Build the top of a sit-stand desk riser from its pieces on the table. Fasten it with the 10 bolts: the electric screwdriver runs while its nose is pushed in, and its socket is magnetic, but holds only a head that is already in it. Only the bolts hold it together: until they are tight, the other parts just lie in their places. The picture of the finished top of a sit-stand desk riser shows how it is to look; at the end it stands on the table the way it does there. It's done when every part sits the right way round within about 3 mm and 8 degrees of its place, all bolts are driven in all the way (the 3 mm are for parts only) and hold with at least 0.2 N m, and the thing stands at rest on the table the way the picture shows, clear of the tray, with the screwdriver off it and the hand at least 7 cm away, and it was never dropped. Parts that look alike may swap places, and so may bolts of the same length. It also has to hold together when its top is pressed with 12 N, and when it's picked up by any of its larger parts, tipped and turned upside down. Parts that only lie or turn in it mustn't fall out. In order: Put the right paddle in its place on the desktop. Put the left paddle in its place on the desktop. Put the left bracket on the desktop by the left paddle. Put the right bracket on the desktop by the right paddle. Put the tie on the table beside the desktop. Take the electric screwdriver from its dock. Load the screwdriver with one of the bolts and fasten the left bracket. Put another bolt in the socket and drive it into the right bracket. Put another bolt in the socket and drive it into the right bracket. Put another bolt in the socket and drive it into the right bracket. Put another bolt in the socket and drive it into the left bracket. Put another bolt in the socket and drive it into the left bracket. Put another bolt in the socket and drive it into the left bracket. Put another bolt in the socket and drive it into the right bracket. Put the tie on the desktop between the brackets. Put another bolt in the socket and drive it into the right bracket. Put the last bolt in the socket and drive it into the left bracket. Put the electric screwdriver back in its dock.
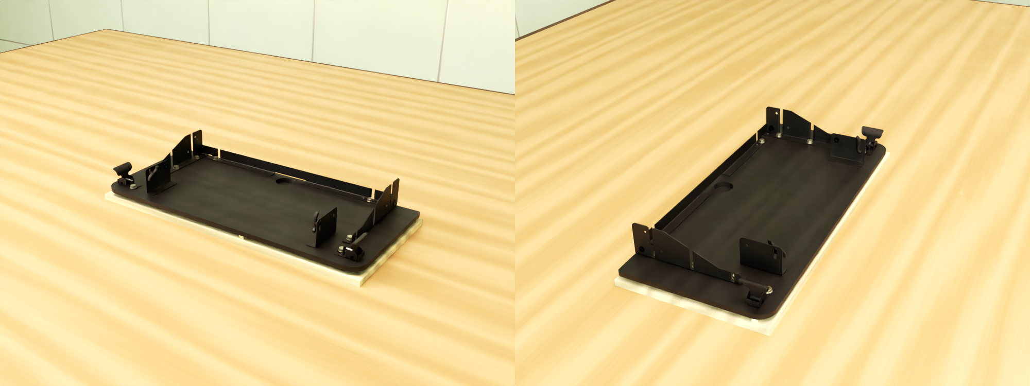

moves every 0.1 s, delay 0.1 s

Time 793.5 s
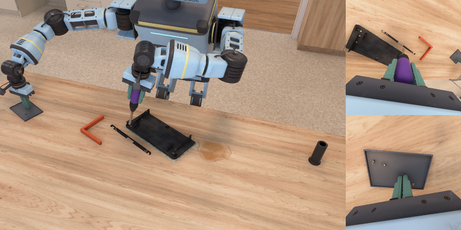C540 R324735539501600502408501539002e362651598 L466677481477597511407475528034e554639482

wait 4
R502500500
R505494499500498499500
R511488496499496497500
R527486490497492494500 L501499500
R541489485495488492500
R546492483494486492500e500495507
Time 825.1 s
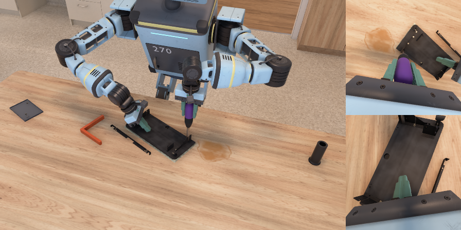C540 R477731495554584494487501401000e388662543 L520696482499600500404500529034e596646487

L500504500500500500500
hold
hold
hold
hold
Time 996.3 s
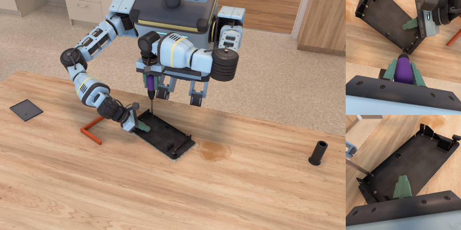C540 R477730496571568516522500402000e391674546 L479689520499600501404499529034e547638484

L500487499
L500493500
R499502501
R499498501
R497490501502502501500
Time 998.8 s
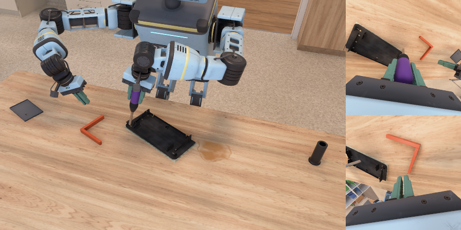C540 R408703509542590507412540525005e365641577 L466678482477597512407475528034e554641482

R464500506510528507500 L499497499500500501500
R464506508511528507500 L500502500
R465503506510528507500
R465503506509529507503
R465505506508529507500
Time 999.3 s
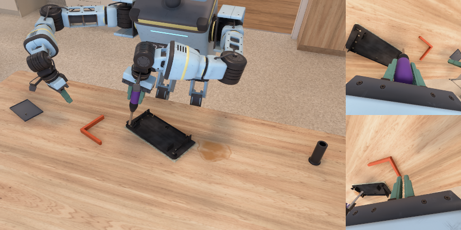C540 R388704512533594505435519574010e364639584 L466678481477596512408474528034e554640483

R465506506507529507500
R465506506507528507500
R464507507506529507500e499498506
R464509507506529506500
R464510506505529506500
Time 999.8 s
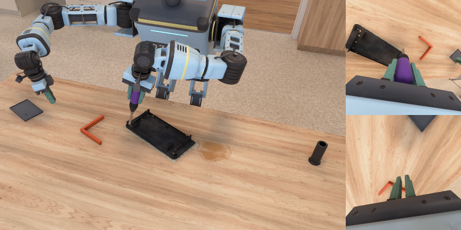C540 R368707515523597502484502599010e363639589 L466677481477596512408474528034e554640483

R464513507505530506500
R463512506504530506500
R463513506503530506500
R463515506502530506500
R464517506502530506500
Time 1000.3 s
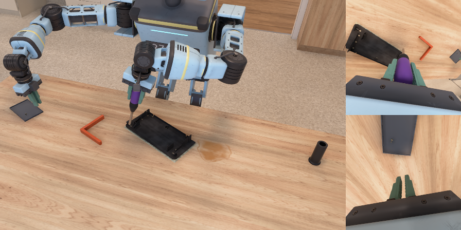C540 R348714518513599499541495591010e362641590 L466678481477596512408474528034e554640483

R466521507501529505500e500504495
R467526507500528505500
R470525507500525504500
R477520505500519503500
R486514502500511502500
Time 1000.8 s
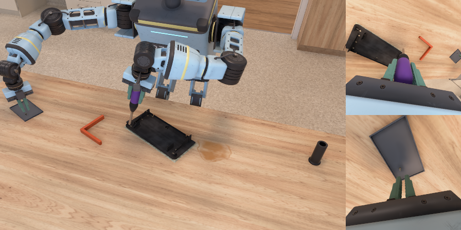C540 R330727522504600497581498558010e363645587 L466677481477597512408474528034e554640483

R494506500500505501500
R499501500500501501500
hold
hold
hold
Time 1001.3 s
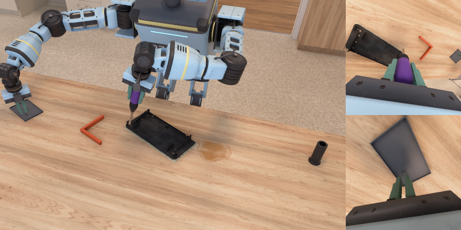C540 R327729522502600497585500553010e363646585 L466678481477596512408474528034e554640483

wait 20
R501502500500501500500
R504507500500502500500
R505509500500502500500
R503508500
R501506500
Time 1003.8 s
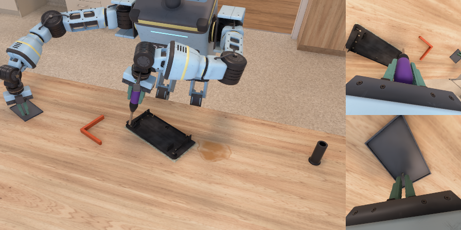C540 R329732522502600497586500551010e363647585 L466678481477596512408474528034e554640483

R501505499
R500504499
R500502500
R500501500
R500501500
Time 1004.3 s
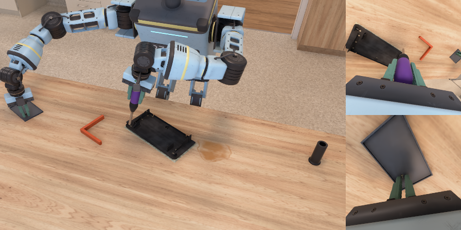C540 R329734522502600497586500551010e364648584 L466678481477596512408474528034e554640483

hold
R500501500
R500501500500500500503
R500501500500500500503
R500501500500500500494
hold
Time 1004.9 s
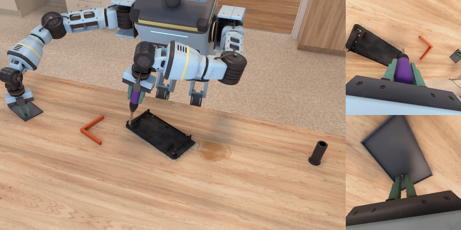C540 R329735521502600497586500551006e364648584 L466678481477596512408474528034e554640483

hold
hold
R500501500500500500495
hold
hold
hold
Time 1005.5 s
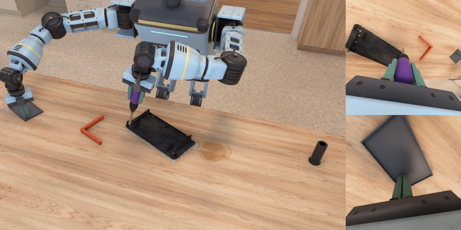C540 R329735521502600497586500551002e364648584 L466678481477596512408474528034e554640483

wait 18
R502498500500499499500
R505491499499497499500
R512486497498490498500
R523488494497480496500
R532492492495473495500
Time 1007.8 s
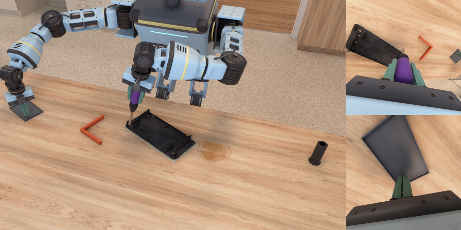C540 R332731521504600496582500557002e363647586 L466678481477596512408474528034e554640483

R535493490494471495500
R535494490493470495500
R537495490492470495500e499497505
R537496490491471496500
R537495490490470497500
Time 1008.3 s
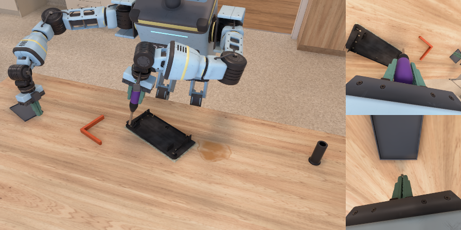C540 R351728516516598489540503591002e362646590 L466678481477597512408474528034e554640483

R537496490490470497500
R537496490489471497500
R536496490488472497500
R536495491488472498500
R537495490487472498500
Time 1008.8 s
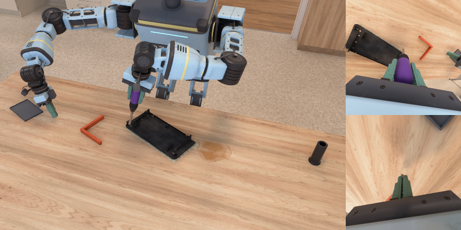C540 R371725510529594482486523596002e362646592 L466678481477596512408474528034e554640483

R537497490486472498500e501501496
R537497489485472499500
R537496490484473500500
R537496491483473500500
R536495490483474500500
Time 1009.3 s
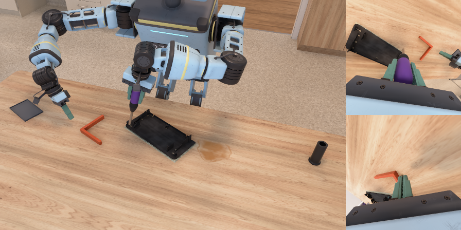C540 R392723505542588476441546566002e363648590 L466678481477596512408474528034e554640483

R536495490482475500500
R536495490481475501500
R536496490480475501500e502504490
R536496489480476501500
R536496489479477502500
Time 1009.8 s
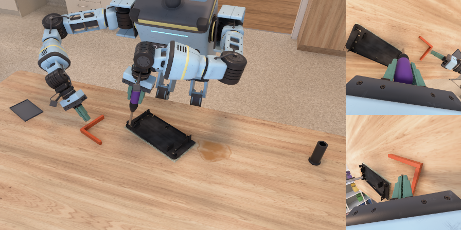C540 R412721500554579471420559512002e364651586 L466678481477597512408474528034e554640483

R537496490478477502500
R537497491478477503500
R537497491478479503500
R537496491477479503500
R535496491476480503500
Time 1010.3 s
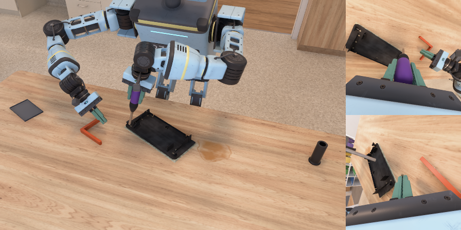C540 R432719494564568466425548455002e366657579 L466678481477597512408474528034e554640483

R534497491475481503500
R535498491476482504500e508514486
R532499492478484504500
R524500495483488503500
R515501497489493501500
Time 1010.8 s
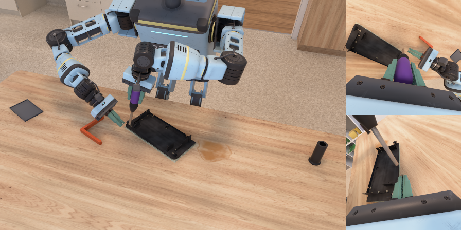C540 R451718489573557462446514417002e370665572 L466678481477597512408474528034e554640483

R508500498493496501500
R504500499496497501500
R503500499
R502501499499499500500
hold
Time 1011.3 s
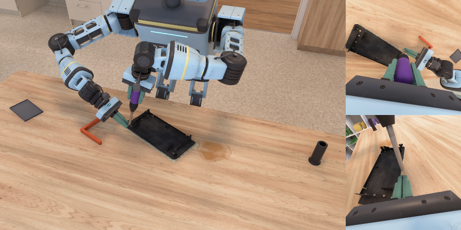C540 R456718488575553462454502411002e372668570 L466678481477596512408474528034e554640483

R501500500
hold
R501500500499500500500
hold
hold
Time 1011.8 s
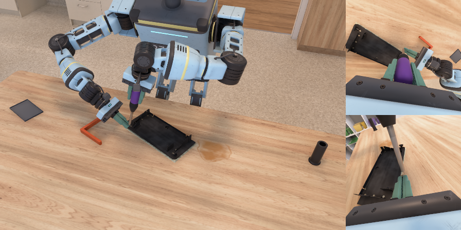C540 R456718488576553461454500411002e372669570 L466678481477596512408474528034e554640483

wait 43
L500499501
L500500503
L500501505
R500499501 L500501504
L499501502
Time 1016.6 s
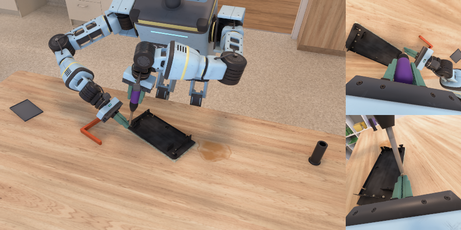C540 R456718488576553461454500411002e372669570 L466678483477596512408474528034e554641483

hold
L499501500
hold
L500500500
L500500501
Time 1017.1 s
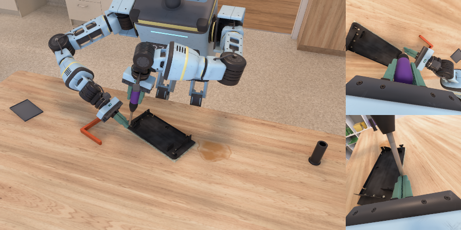C540 R456718488576553461454500411002e372669570 L465679483477596512408474528034e553641483

hold
L500501500
L500502500
L500503500
L499503501
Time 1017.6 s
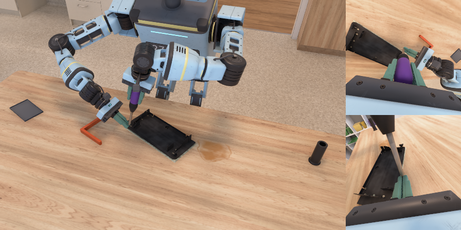C540 R456718488575553461454500411002e372669570 L465680483477596512408474528034e554641483

L499504501
L499504501
L499505501
hold
R501497500499500497500
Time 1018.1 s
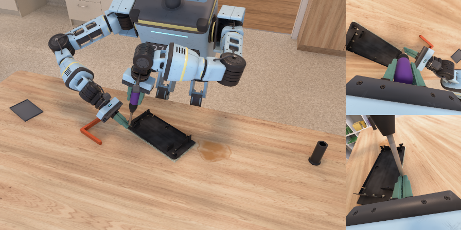C540 R456718488575554461454500411001e372668570 L465680483477596512408474528034e553642483

R501497500498500495500 L500504500
R501498500496500493500
R501499500495500491500
R501498499495500490500
R502498499495500490500 L499503501
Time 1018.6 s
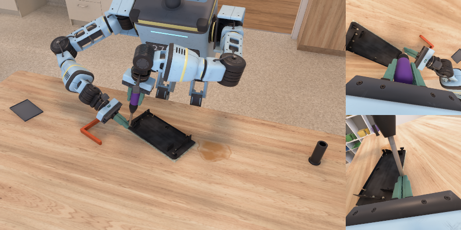C540 R456718488580545459454500411001e373674573 L465681483477596512408474528034e553642483

R502499500495500491500
R502499500495500491500 L499504501
R502498500496500492500
R502498500497500494500
hold
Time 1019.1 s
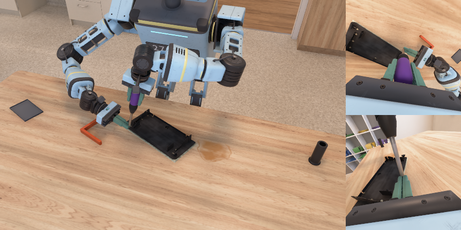C540 R457719487585528456454500411001e376685579 L465681483477597512407474528034e553642483

R501498500 L500502501
L500500500
L500499500
hold
hold
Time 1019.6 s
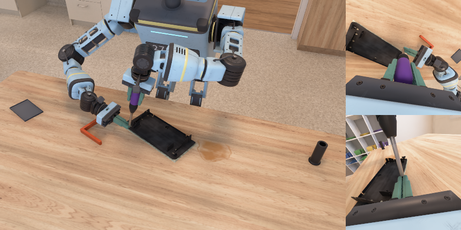C540 R457718487586526455454500411002e377686580 L465681483477596512407474528034e553642483

hold
hold
hold
hold
hold
R501499500499500499500
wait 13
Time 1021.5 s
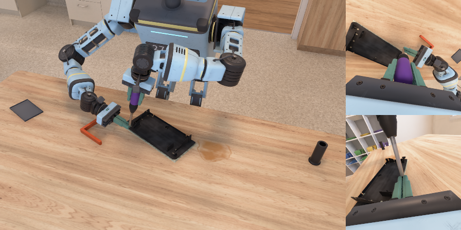C540 R457718487586525455454500411001e377687580 L465681483477597512407474528034e553642483

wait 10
R500499500500500500514 L499500500
R500499500500500500511 L500499500
hold
hold
hold
hold
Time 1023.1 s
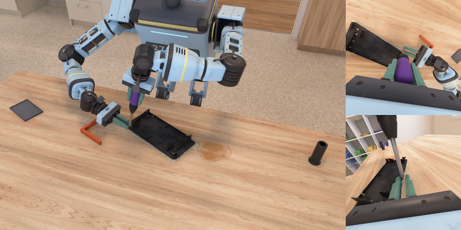C540 R457718487586525455454500411012e377687580 L465681483477597512408474528034e553642483

R498500502
R494499504
R490497506 L502495500
R489496506 L506489500
R492496505500499500500 L517490500499500498500
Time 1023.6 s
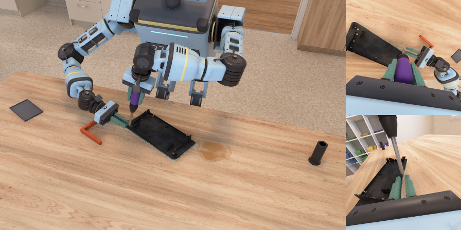C540 R454717489586525455454500411012e376686582 L466680483477596512408474528034e554642483

L533498500498500496500
R503499501500498502500 L544504501498500494500
R509497501501495505500 L549507502497500493500
R515495503501490509497e497482478 L550507503497500493500e539497501
R521497505502484514506 L552506503497500493500
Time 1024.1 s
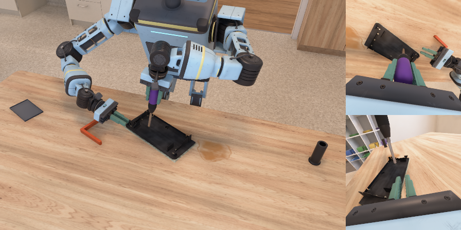C540 R455715490587530461459499409012e375683581 L486680484486599507406484529034e568641482

R525501506502481517490 L552506503497500493500
R527506506502479518500 L551506503497500493500
R526511507503478517500 L545508504497500494500
R525515508503477517500 L536512504498500495500
R523519507503478515500 L523515504499500497500
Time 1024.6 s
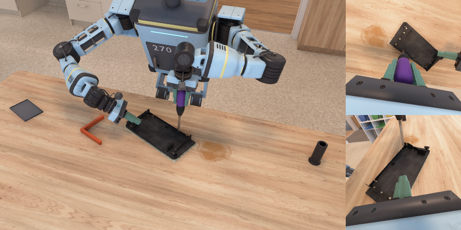C540 R469718494582558496498495400000e379674561 L513685486497600501404497529034e589641485

R519522505503482511500 L510515503e508504503
R512521504502488507500 L501512501500500499500
R505517503 L499507500
R501510501500499501500 L499503501
R500505501 L500502501
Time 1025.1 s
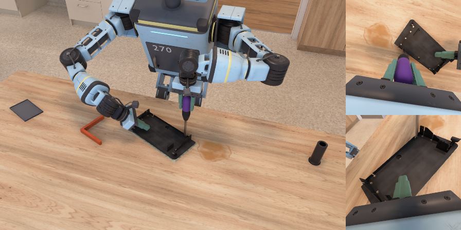C540 R476729496571569516522500402000e391674547 L517691487500600501404500529034e593643487

R500501500
L500500500
hold
L500500499
hold
hold
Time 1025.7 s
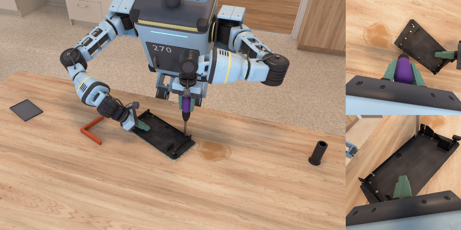C540 R476729496571569516522500402000e391674547 L517692487500600501404500529034e594644487

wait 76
L501499500
L501500500
hold
L500500500
L501500501
L501500501
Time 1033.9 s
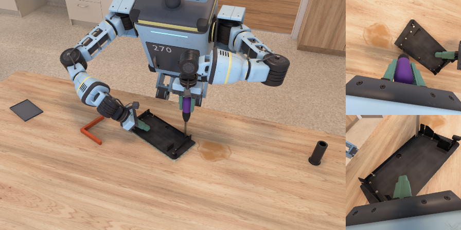C540 R476729496571569516522500402000e391674547 L517693487500600501404500529034e594644487

L501500501
L500500500
L500500500
L499500500
hold
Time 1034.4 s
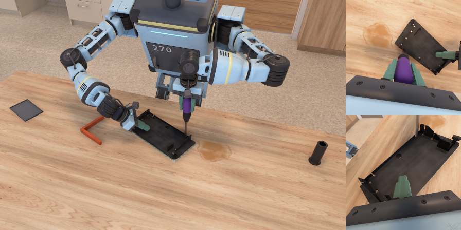C540 R476729496571569516522500402000e391674547 L518693487500600501404500529034e594644487

L500500500
L500501500
hold
L500500500
L500500500
